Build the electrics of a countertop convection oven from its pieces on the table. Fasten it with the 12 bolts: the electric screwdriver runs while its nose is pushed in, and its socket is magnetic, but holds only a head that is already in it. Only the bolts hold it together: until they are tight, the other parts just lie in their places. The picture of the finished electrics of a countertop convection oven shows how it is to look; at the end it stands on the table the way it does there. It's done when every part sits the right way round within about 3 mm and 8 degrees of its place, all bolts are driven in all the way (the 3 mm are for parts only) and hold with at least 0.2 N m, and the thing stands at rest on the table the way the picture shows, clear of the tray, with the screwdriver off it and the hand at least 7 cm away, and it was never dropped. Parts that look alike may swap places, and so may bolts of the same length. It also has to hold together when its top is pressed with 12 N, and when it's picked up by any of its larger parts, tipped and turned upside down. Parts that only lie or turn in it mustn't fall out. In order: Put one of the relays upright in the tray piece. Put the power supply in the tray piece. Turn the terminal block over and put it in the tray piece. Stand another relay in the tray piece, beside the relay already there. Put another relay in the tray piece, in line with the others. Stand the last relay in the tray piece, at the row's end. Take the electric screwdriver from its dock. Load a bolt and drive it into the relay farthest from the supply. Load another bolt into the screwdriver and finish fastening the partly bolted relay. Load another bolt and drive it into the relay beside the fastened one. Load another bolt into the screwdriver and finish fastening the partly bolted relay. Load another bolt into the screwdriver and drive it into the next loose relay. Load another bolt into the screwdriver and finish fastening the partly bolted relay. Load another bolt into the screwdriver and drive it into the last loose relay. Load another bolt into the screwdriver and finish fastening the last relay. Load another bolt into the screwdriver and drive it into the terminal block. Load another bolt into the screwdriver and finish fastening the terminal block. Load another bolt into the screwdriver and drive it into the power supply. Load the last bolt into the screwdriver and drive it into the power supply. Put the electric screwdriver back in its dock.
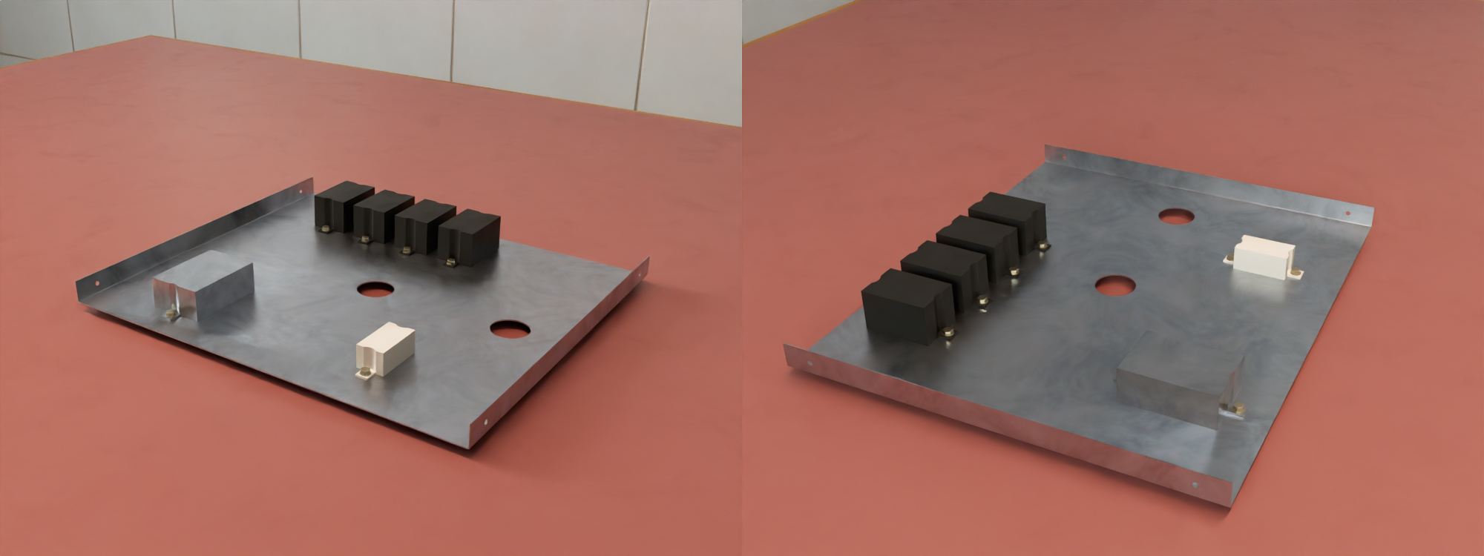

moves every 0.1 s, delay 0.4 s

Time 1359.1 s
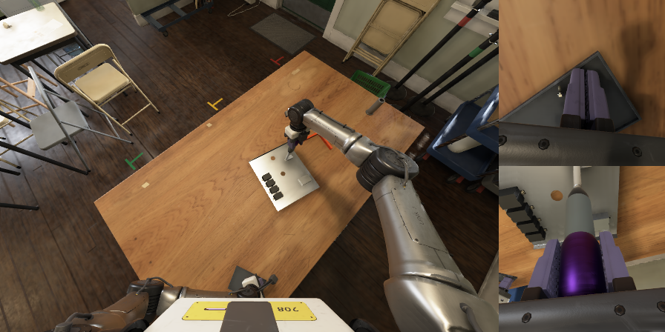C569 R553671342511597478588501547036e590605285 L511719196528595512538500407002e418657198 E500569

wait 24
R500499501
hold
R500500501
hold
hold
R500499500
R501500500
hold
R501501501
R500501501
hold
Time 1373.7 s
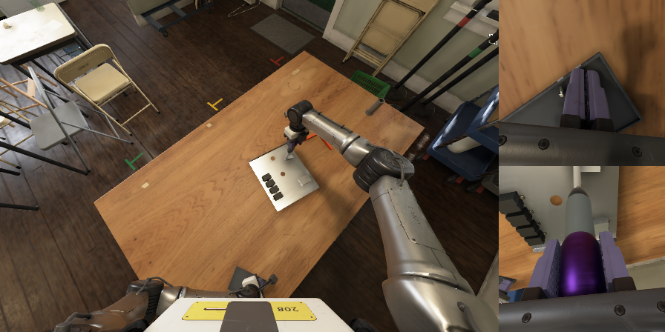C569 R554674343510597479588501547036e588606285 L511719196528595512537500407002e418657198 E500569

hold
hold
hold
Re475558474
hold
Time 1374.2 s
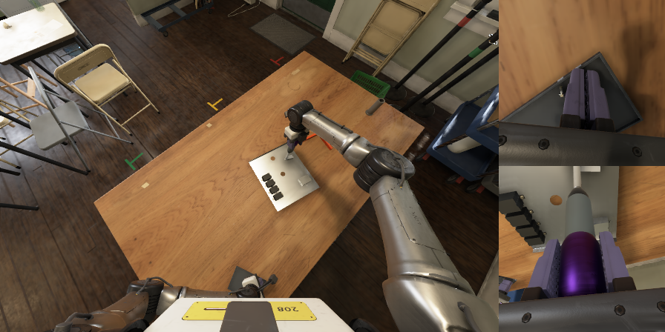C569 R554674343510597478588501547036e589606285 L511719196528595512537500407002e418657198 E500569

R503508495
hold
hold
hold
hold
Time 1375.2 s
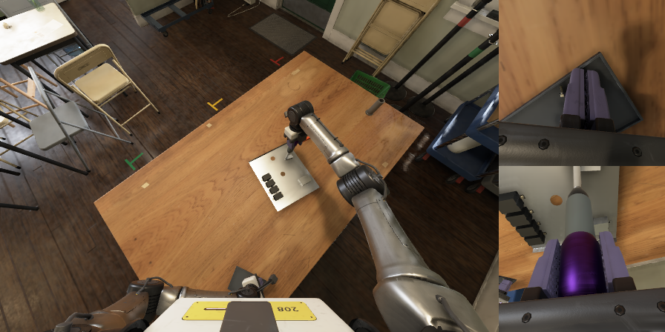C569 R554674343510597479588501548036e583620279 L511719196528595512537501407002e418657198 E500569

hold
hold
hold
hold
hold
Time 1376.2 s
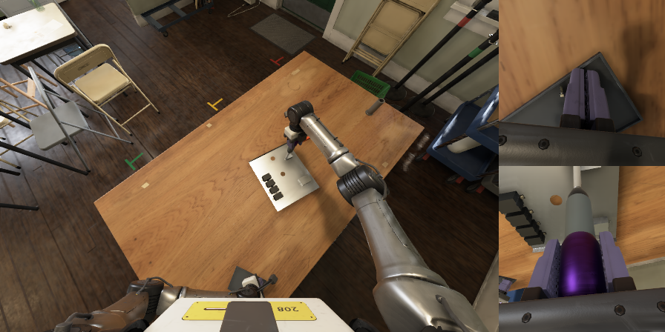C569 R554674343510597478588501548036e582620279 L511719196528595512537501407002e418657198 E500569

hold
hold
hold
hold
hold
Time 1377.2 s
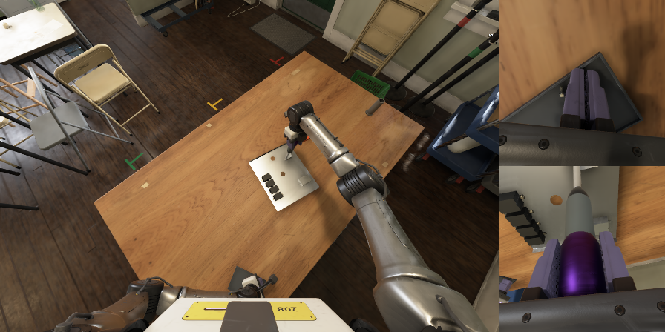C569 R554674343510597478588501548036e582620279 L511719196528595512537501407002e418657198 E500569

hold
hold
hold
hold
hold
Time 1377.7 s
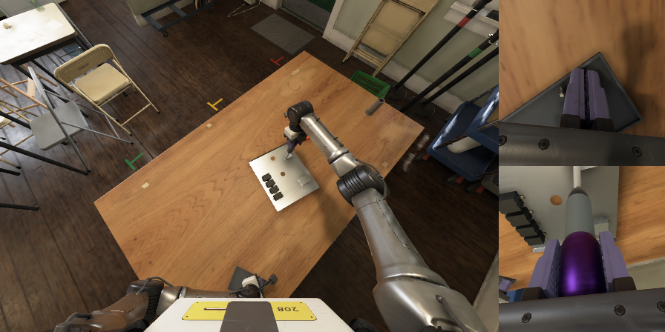C569 R554674343510597478588501548036e582620279 L511719196528595512537501407002e418657198 E500569

hold
hold
hold
hold
hold
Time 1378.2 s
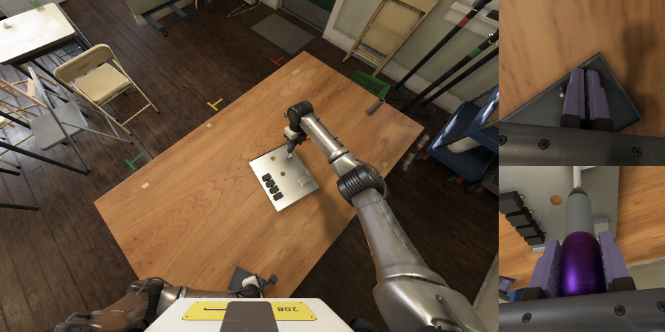C569 R554674343510597478588501548036e582620279 L511719196528595512537501407002e418657198 E500569

hold
hold
hold
hold
hold
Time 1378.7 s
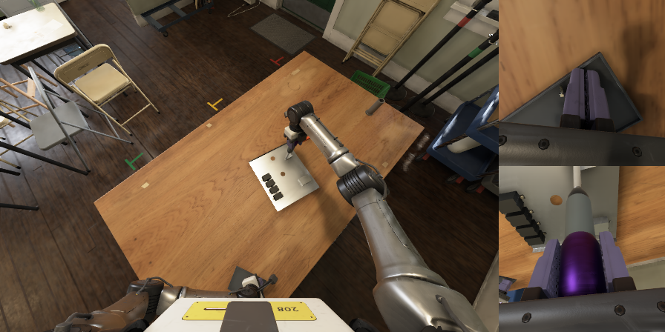C569 R554674343510597478588501548036e583620279 L511719196528595512537501407002e418657198 E500569

hold
hold
hold
hold
hold
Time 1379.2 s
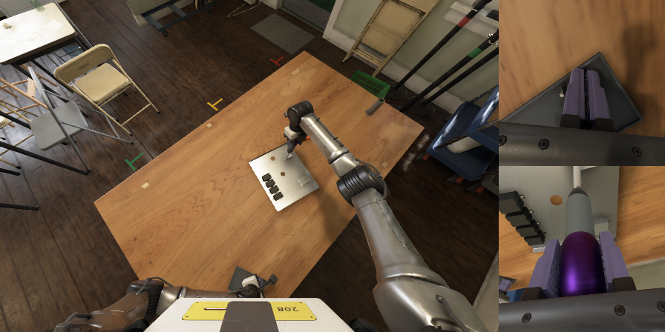C569 R554674343510597478588501548036e583620279 L511719196528595512537501407002e418657198 E500569

hold
hold
R500505497
R500504497
R500502497
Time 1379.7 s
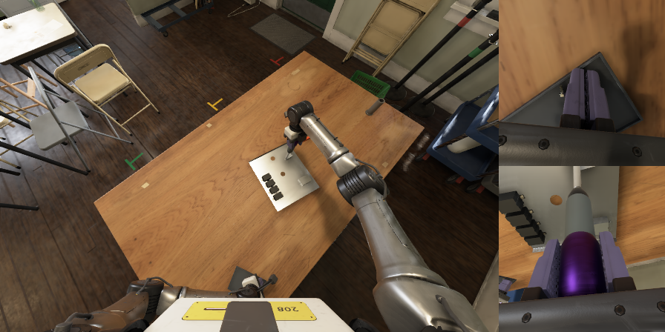C569 R554674343510597478588501548036e582620279 L511719196528595512537501407002e418657198 E500569

R501501498
R501500498
R501500499
R500501499
hold
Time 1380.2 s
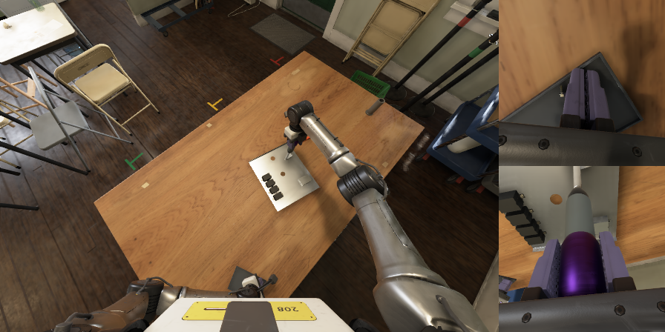C569 R553673343511597478588501548036e583620279 L511719196528595512537501407002e418657198 E500569

hold
hold
hold
hold
hold
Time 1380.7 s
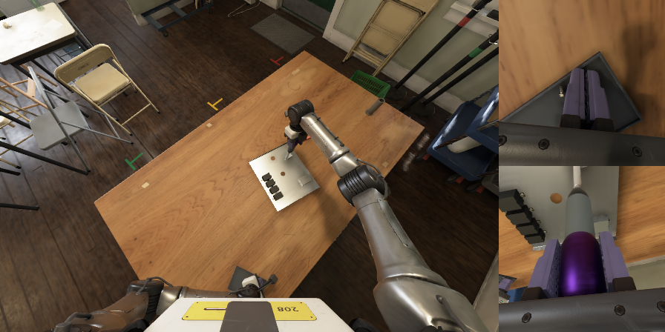C569 R554673343511597478588501548036e583620279 L511719196528595512537501407002e418657198 E500569

hold
hold
hold
hold
hold
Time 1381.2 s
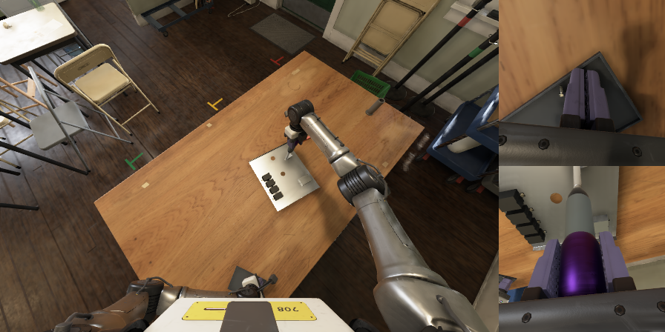C569 R554673343511597478588501548036e583620279 L511719196528595512537501407002e418657198 E500569

hold
hold
hold
hold
hold
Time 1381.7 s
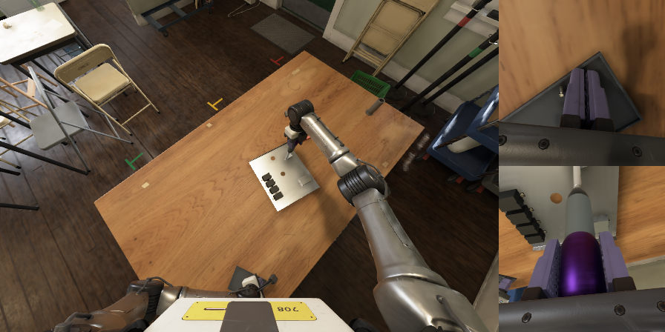C569 R554673343511597478588501548036e583620279 L511719196528595512537501407002e418657198 E500569

hold
hold
hold
hold
hold
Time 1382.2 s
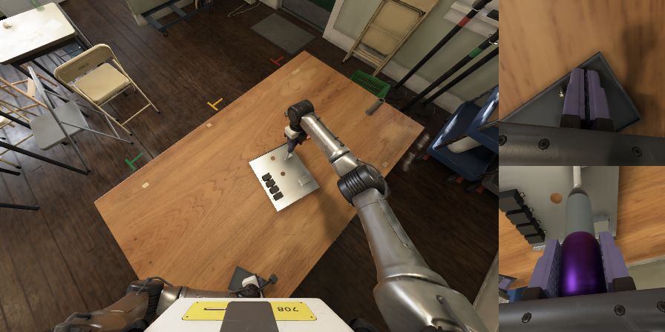C569 R554673343511597478588501548036e583620279 L511719196528595512537501407002e418657198 E500569

hold
hold
hold
hold
hold
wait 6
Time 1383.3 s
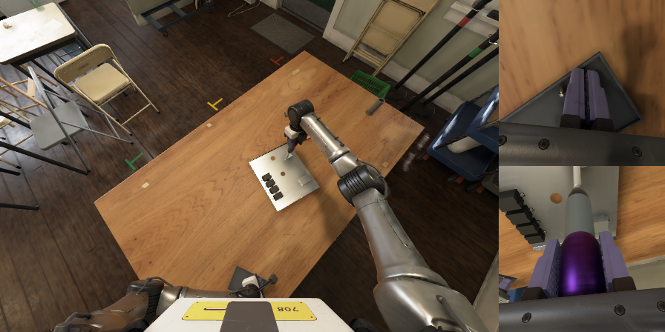C569 R554673343511597478588501548036e583620279 L511719196528595512537501407002e418657198 E500569

hold
hold
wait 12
R500501499
R500500499
R500498499
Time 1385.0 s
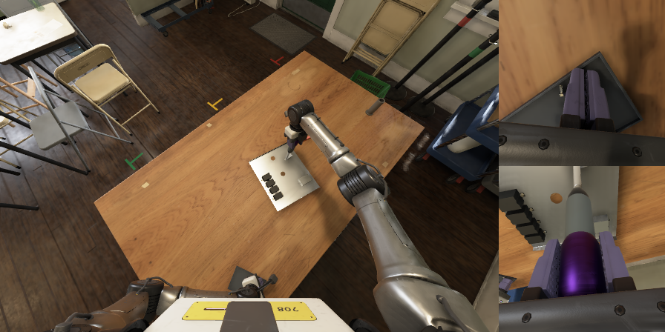C569 R554673343511597478588501548036e583620279 L511719196528595512537501407002e418657198 E500569

R500497499
R500495500
R500494501
R500494501
R500495500
R500496500
R500497500
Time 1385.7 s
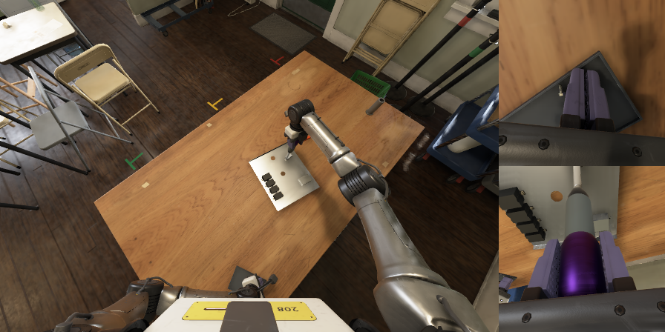C569 R554671343511597478588501548036e583619279 L511719196528595512537500407002e418657198 E500569

hold
hold
hold
hold
hold
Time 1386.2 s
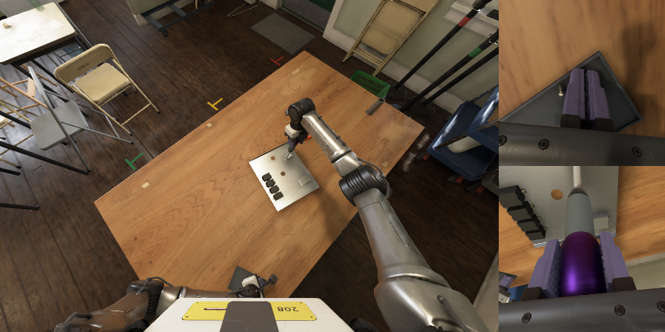C569 R554670342511597478588501548036e584619279 L511719196528595512537500407002e418657198 E500569

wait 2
R499496500
R498492499
R497488499
R496485498
R495484498
R496485498
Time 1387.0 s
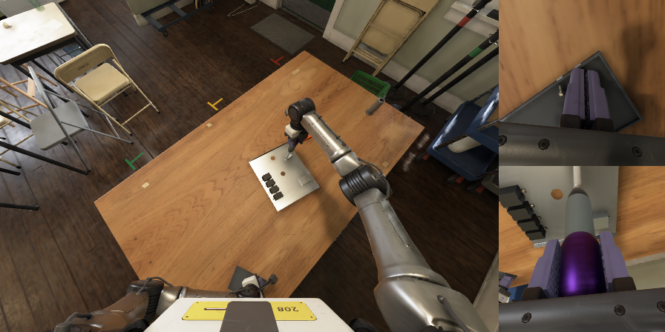C569 R553669342511597478588501548036e584619279 L511719196528595512537500407002e418657198 E500569

R497490499
R499495500
R499498500
hold
hold
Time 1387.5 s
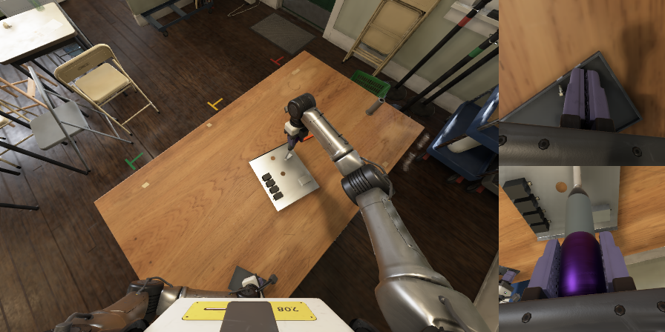C569 R551662341511597478588501548036e585618279 L511719196528595512537500407002e418657198 E500569

hold
hold
hold
hold
hold
hold
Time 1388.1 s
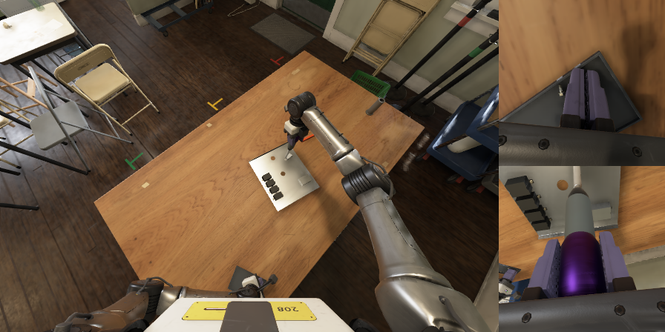C569 R551662341511597478588501548036e585618279 L511719196528595512537500407002e418657198 E500569

hold
hold
hold
hold
hold
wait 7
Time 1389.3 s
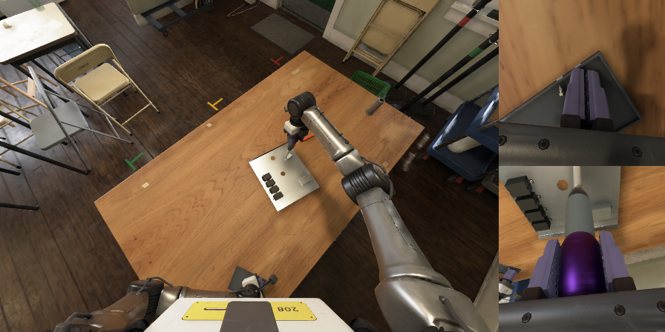C569 R551662341511597478588501548036e585618279 L511719196528595512537500407002e418657198 E500569

hold
hold
hold
hold
hold
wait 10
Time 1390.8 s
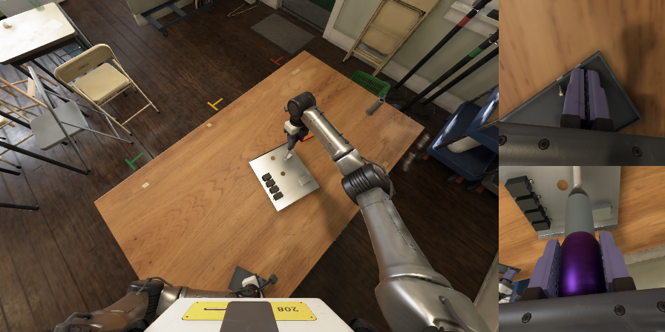C569 R551662341511597478588501548036e585618279 L511719196528595512537500407002e418657198 E500569

hold
hold
hold
hold
hold
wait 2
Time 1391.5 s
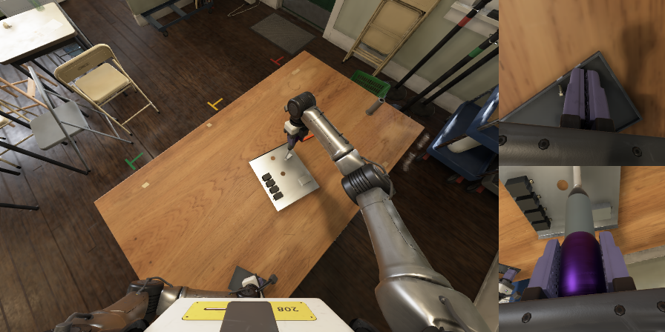C569 R551662341511597478588501548036e585618279 L511719196528595512537500407002e418657198 E500569

hold
hold
hold
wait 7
L500501500500500500514
L500501500500500500508
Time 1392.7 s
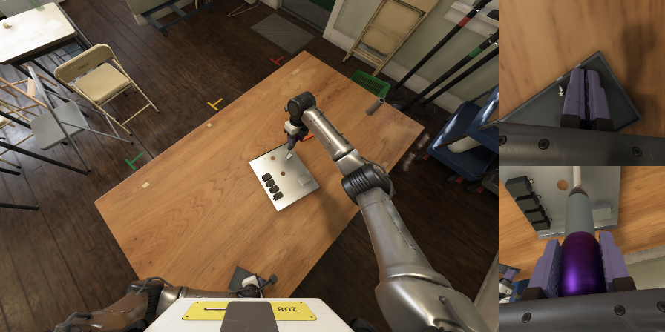C569 R551662341511597478588501548036e585618279 L511719196528595512537500407002e418657198 E500569

hold
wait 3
L501500500
L501496500
L502490500
L501483499e498500503
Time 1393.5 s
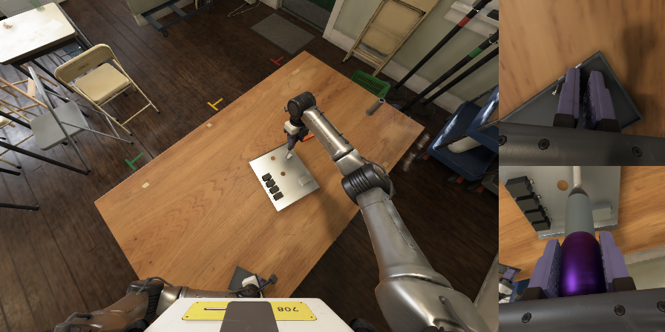C569 R551662341511597478588501548036e585618279 L511719196528595512537501407009e418657198 E500569

L501479499
L500481500
L500486500
L500493500
hold
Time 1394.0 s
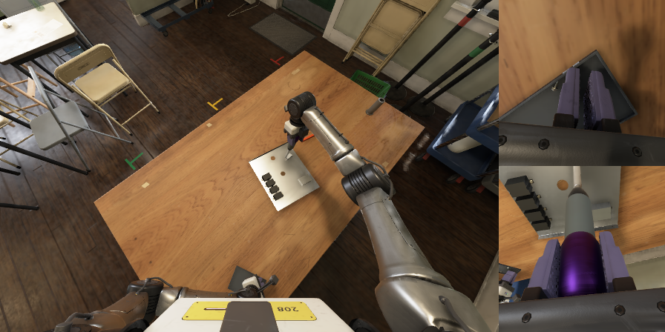C569 R551662341511597478588501548036e585618279 L511714196528595512538501407009e418657199 E500569

L500500500
hold
hold
hold
hold
hold
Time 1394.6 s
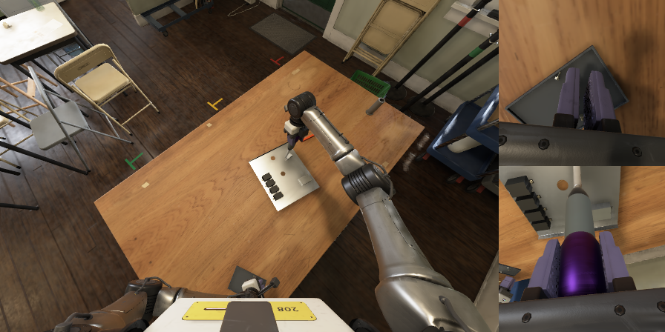C569 R551661341511597478588501548036e585618279 L511709196528595512538500407009e417657199 E500569

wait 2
L500500501500500500540
L501499504499498499540
L501499510499496498540
L501498520498491497540
L501498531496486497540
L502497540495481496540
L503497547494478495500e500501509
L502497550494477495500
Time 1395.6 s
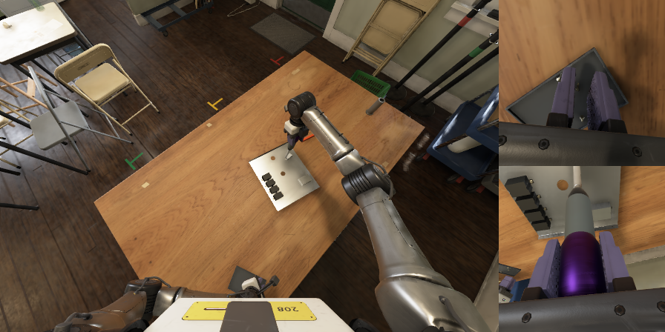C569 R551662341511597478588501548036e585618279 L511709198530595512541499409025e416657199 E500569

L502497552494477496500
L502496550494477497500
L502495549493477498500e512502512
L502495549493477500500
L503494551493476500500
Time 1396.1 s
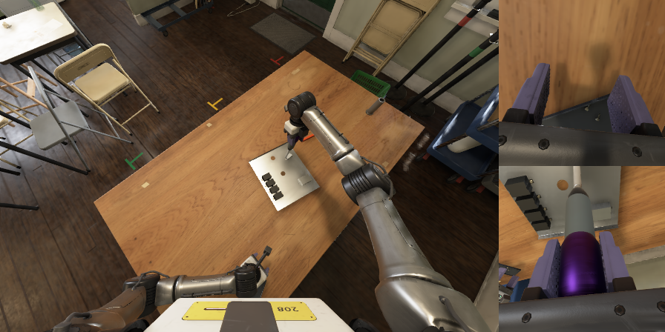C569 R551661341511597478588501548036e585618279 L512707221532594514570486430070e417657203 E500569

L503495550493476501500
L502495549492476502500
L501496549492475503500e527503519
L501495548492474503500
L501494547493473504500
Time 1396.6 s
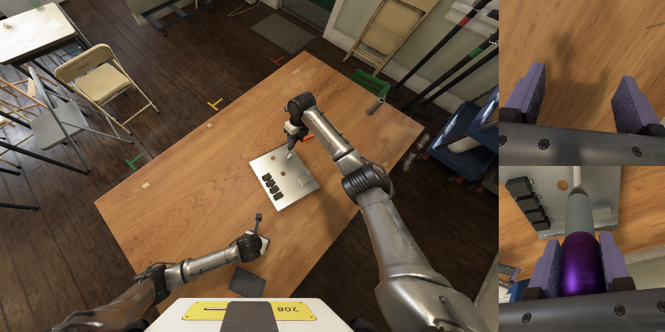C569 R551662341511597478588501548036e585618279 L514705247528595515592478468070e426659209 E500569

L502493547492472505500
L502493548492471506500
L502493549492471506500
L501494545493472506500
L500496540494474506500e529487530
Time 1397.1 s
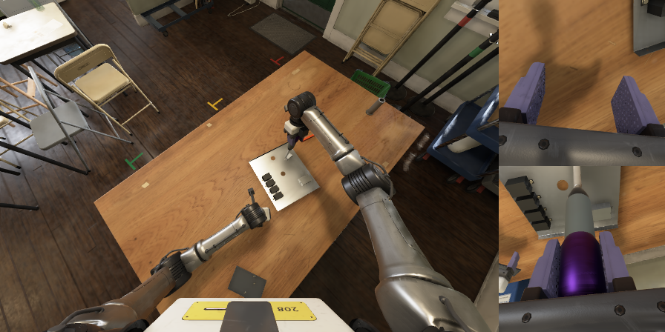C569 R551661341511597478588501548036e585618279 L514702272516598511597482517070e443660219 E500569

L499498531496480505500
L499499521497487504500
L500500510499494502500
L501500504500498501500
hold
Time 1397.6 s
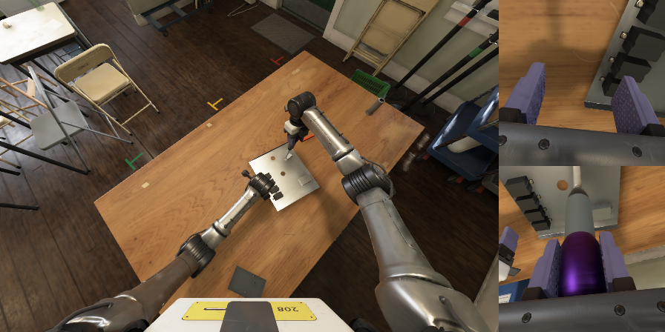C569 R551661341511597478588501548036e585618279 L514700294503600502578497563070e459654234 E500569

hold
hold
hold
hold
L500500500 B501499500
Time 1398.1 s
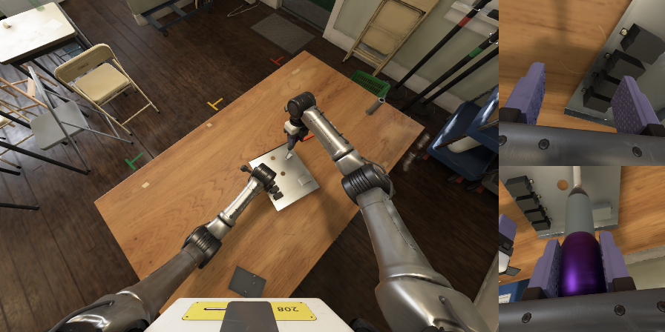C569 R551662341511597478588501548036e585618279 L514700299500600500572500569070e462653236 E500569

B507493500
B515484500
B524474500
B532466500
B539459500
B543454500
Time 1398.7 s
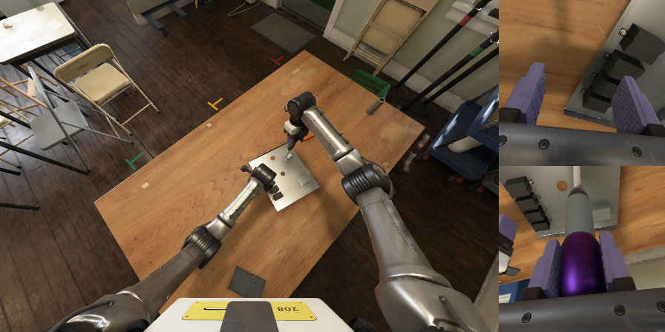C569 R551661344511597478588502548036e587617283 L515699301500600500572500569070e463652239 E500569

B546452500
B546452500
B544454500
B540457500
B535463500
